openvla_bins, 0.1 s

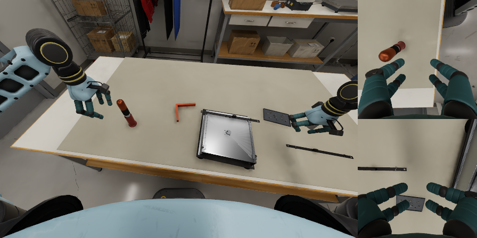R 533 45 528, 1 57 82, -98 -15 11, 30, tips 19 -23 109, 19 23 109, -19 23 109, -19 -23 109. L -303 -40 462, -1 57 82, -18 81 -56, 50, tips 19 33 131, 19 -33 131, -19 -33 131, -19 33 131. Base. Head 0 55. Camera 607, 0 -57 -82

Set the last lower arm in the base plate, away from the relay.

128 128 128 128 128 128 69 128 128 128 128 128 128 128 128 128 128 128 128 128 128 128 128 128 128 115 128 128 128 128 128 128 128 128 128 128 128 128 125 106 128 128 128
